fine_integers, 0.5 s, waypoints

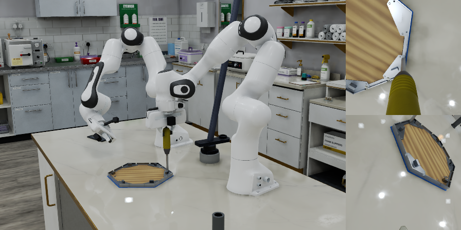R 419 -310 92, -19 84 -50, 66 49 58, 2. L 262 46 195, 0 1 -100, -99 -13 0, 34. Camera 1062 1658 707, -45 -86 -23, -89 46 -2
41907,-31044,9245,-7238,-22425,-11709,164,26180,4587,19529,-23534,20685,110,3392

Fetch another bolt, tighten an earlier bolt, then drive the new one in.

42783,-22104,10365,-11900,-15698,-9605,29,26127,4576,19308,-23502,20793,-17,2710
